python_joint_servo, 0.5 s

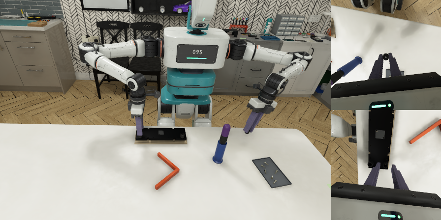R joints 97 65 -105 121 -91 80 -32, 380 -277 85, 0 2 -100, 100 -5 0, 38. L joints 83 71 -87 123 90 -76 71, 389 252 98, 7 -19 -98, -32 92 -20, 19. Torso joints 314. Base. Camera 1098 -203 718, -81 5 -58, 3 100 4
right.servo_j([1.695, 1.142, -1.838, 2.111, -1.590, 1.396, -0.557])
right.gripper.move(0.038)
left.servo_j([1.448, 1.231, -1.527, 2.139, 1.568, -1.335, 1.234])
left.gripper.move(0.019)
torso.move(0.314)
base.move(0.000, 0.000, 0.000)

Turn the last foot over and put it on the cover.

right.servo_j([1.585, 1.120, -1.720, 1.850, -1.163, 1.285, -0.992])
right.gripper.move(0.055)
left.servo_j([1.326, 1.308, -1.539, 2.183, 1.664, -0.863, 1.588])
left.gripper.move(0.000)
torso.move(0.315)
